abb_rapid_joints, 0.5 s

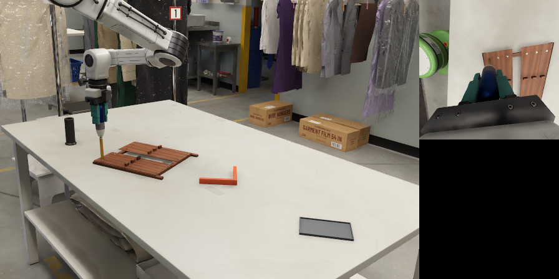R joints 16 63 -112 112 -124 82 -11, 538 248 173, 0 -1 -100, 90 43 -1, 34. Torso joints 606. Base. Camera -189 -1248 644, 61 72 -32, 77 -64 3
MoveAbsJ [15.8,62.5,-112.2,112.0,-123.9,82.5,-11.5], vmax, fine, tool0;
g_MoveTo 34.2;
Set_torso [605.7];
Set_base [0.0,0.0,0.0];

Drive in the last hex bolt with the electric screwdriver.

MoveAbsJ [16.1,62.3,-112.6,111.7,-124.3,81.7,-11.7], vmax, fine, tool0;
g_MoveTo 0.2;
